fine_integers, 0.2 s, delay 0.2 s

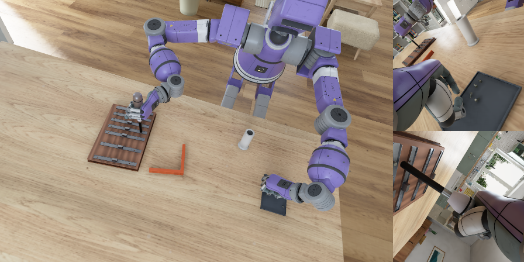R 546 -483 167, 31 -95 -7, 95 31 -6, 0, tips 36 64 102, 20 37 69, 6 36 68, -9 33 63. L 612 126 25, -3 -5 -100, 46 89 -6, 1, tips 18 -35 107, 18 -59 108, 6 -44 74, -10 -41 65. Base. Camera 1077 -156 902, -59 -5 -81, -26 96 13
54558,-48262,16689,9775,14361,-9989,0,3551,6387,10227,1994,3701,6882,592,3597,6833,-926,3258,6269,61162,12561,2539,-7403,-30330,907,109,1754,-3535,10659,1849,-5886,10812,626,-4400,7369,-1029,-4069,6546,0,0,0

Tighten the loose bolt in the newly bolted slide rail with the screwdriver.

54025,-48728,16377,9830,14411,-9961,0,3477,6552,10131,2085,4602,5591,478,4296,5832,-988,4164,5485,61125,12575,2567,-7403,-30332,903,73,1759,-3542,10659,1846,-5881,10813,622,-4426,7318,-1031,-4068,6556,-2,-3,0
